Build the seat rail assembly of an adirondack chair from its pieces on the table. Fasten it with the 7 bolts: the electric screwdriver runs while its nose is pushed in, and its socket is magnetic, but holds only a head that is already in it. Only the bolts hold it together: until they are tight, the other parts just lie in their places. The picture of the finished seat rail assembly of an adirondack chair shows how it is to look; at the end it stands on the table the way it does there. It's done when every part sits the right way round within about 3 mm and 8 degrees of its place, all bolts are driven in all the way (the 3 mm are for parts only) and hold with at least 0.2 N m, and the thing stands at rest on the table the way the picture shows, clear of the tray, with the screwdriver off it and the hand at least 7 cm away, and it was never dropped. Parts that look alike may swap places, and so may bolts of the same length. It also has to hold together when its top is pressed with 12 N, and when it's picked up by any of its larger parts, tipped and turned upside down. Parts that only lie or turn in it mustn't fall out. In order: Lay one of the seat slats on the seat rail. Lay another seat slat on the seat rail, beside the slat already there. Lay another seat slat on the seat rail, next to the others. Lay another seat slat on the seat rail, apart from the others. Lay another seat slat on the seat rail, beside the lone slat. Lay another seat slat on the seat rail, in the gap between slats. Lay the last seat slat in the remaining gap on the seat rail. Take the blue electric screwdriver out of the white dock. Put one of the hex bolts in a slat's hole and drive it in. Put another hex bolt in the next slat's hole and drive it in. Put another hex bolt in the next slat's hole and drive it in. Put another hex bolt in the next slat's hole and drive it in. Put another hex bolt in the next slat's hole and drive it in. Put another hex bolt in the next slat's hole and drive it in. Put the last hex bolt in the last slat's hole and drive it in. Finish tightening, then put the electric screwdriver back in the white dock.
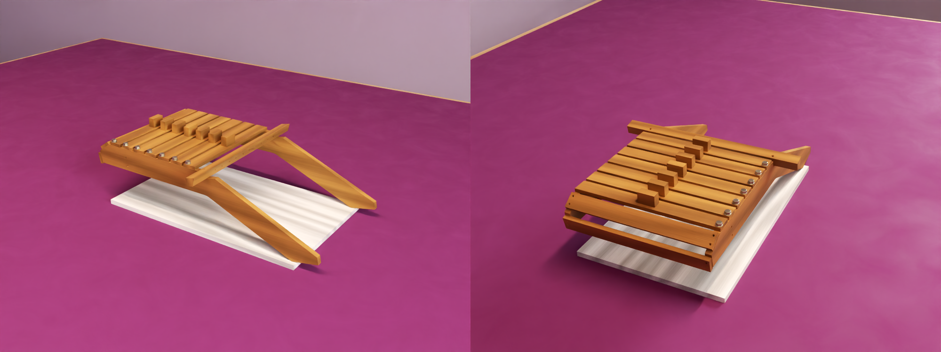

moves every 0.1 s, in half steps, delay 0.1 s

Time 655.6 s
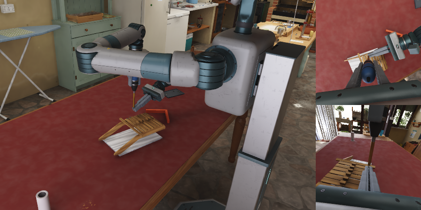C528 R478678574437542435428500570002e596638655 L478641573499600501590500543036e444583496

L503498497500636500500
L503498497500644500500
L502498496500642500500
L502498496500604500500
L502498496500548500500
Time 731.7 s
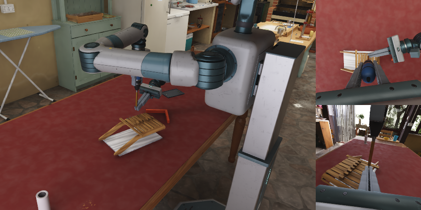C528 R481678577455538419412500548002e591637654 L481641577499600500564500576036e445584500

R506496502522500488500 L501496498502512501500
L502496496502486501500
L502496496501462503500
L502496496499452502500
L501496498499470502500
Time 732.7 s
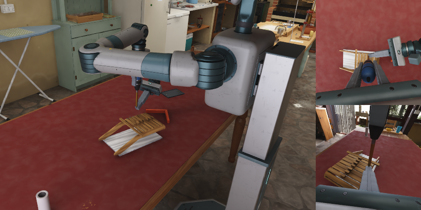C528 R481678577458551424413500549000e587627659 L481642577499600501561500579036e445585500

hold
L501496498500502500500
hold
hold
hold
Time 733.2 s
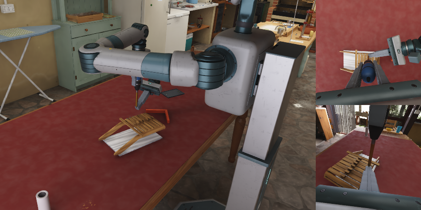C528 R481677577458551425413500548000e587627659 L481642577499600501563500578036e445585500

hold
hold
hold
hold
hold
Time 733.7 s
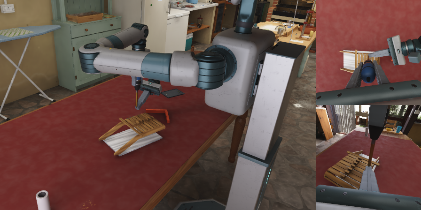C528 R481677577458551424413500549000e587627659 L481642577499600501563500578036e445585500

hold
hold
hold
hold
hold
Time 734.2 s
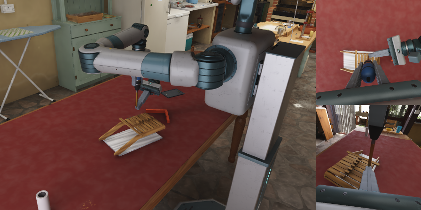C528 R481677577459551424412500548000e587627659 L481642576499600501563500578036e445585500

hold
hold
hold
hold
hold
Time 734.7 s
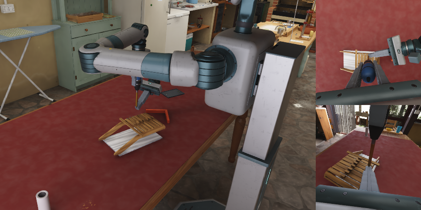C528 R481677577458551424413500548000e587627659 L481642577499600501563500578036e445585500

hold
hold
hold
hold
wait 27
R502498496500500500525
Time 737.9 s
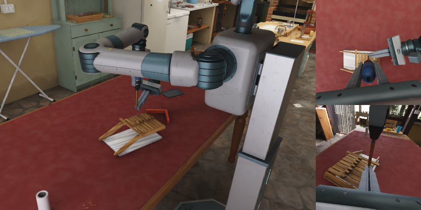C528 R481677577458551424413500548002e587627659 L481642577499600501563500578036e445585500

hold
hold
hold
hold
R499504493497500503500
R495512485491500505500
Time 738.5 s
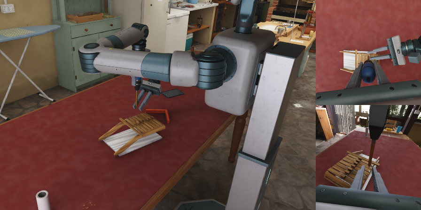C528 R481677577458550424413500548027e587627659 L481642577499600501563500578036e445585500

R492522477488500508500 L501506498500504500500
R491526475486500507500 L501518498500512500500
R491528479489500506500 L502530496500518500500
R494528484 L502536496500522500500
R498522490 L502538494500524500500
